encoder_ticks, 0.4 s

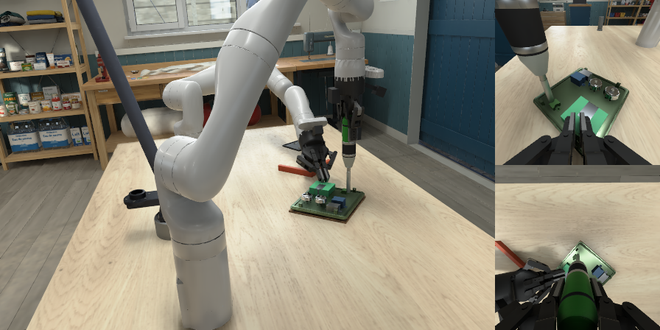R joints 34 41 -15 69 10 71 -49, 483 51 958, 1 1 -100, 0 -100 -1, 37. L joints -49 84 -68 119 40 21 65, 431 115 817, 0 -84 -54, -100 0 0, 6. Camera 71 -945 1265, 12 93 -34, 99 -16 -7
2439,2510,1882,2837,2161,2850,1492,37,1496,2999,1276,3398,2498,2281,2787,6

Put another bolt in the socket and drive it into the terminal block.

2439,2510,1883,2835,2161,2853,1492,28,1499,2998,1283,3398,2501,2278,2786,9
